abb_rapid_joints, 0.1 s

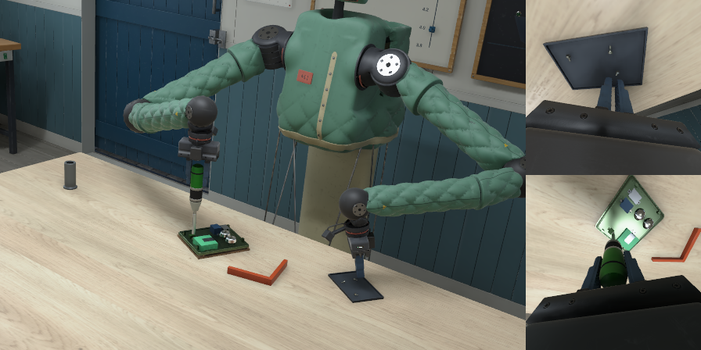R joints 58 29 -61 109 66 -109 41, 707 -43 205, 1 0 -100, -46 89 0, 36. L joints 31 68 -53 119 61 -94 171, 558 439 34, -11 17 -98, -82 -57 0, 8. Torso joints 718. Base. Camera 2083 1067 898, -79 -51 -35, -57 82 9
T_ROB_R: MoveAbsJ [58.3,29.2,-60.8,109.4,66.4,-108.8,41.4], vmax, fine, tool0;
T_ROB_R: g_MoveTo 36.2;
T_ROB_L: MoveAbsJ [30.9,68.0,-52.9,119.4,61.1,-94.5,171.1], vmax, fine, tool0;
T_ROB_L: g_MoveTo 8.0;
Set_torso [717.8];
Set_base [0.0,0.0,0.0];

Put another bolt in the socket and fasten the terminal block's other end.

T_ROB_R: MoveAbsJ [58.4,29.2,-60.8,109.4,66.4,-108.8,41.4], vmax, fine, tool0;
T_ROB_R: g_MoveTo 26.2;
T_ROB_L: MoveAbsJ [30.6,67.8,-53.0,119.4,60.9,-94.3,171.3], vmax, fine, tool0;
T_ROB_L: g_MoveTo 9.0;
Set_base [0.0,-0.1,0.0];
